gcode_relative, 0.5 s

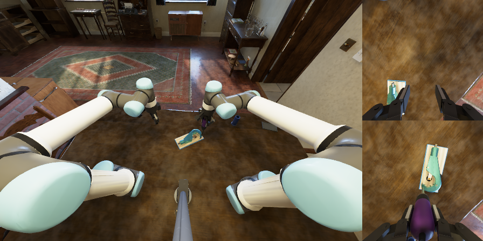R 413 -123 213, -1 0 -100, 77 64 -1, 35. L 408 216 221, 1 0 -100, 83 56 1, 50. Camera -85 5 857, 61 4 -79, 6 -100 0

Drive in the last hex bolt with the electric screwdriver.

T1 G91 G1 X0.3 Y0.4 Z-0.8 A0.0 B0.0 C0.0 S1.2
